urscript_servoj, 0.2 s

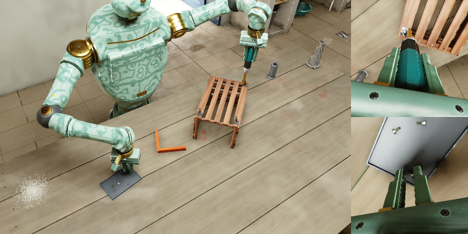R joints 82 48 -82 97 -136 102 54, 525 -256 26, 0 0 -100, -59 -81 0, 14. L joints 152 67 -120 99 -116 129 -62, 466 406 312, -1 0 -100, -71 -70 0, 29. Torso joints 230. Base. Camera 1195 -448 1038, -59 37 -72, 53 85 1
servoj([1.4366, 0.8335, -1.4324, 1.6932, -2.3722, 1.7764, 0.9354]) # right
rq_move(224) # right
servoj([2.6472, 1.1614, -2.0988, 1.7210, -2.0257, 2.2454, -1.0825]) # left
rq_move(187) # left
set_torso([0.230])
set_base([0.000, 0.000, 0.0000])

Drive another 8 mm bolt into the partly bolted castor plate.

servoj([2.6447, 1.1660, -2.0978, 1.7277, -2.0268, 2.2424, -1.0773]) # left
rq_move(255) # left
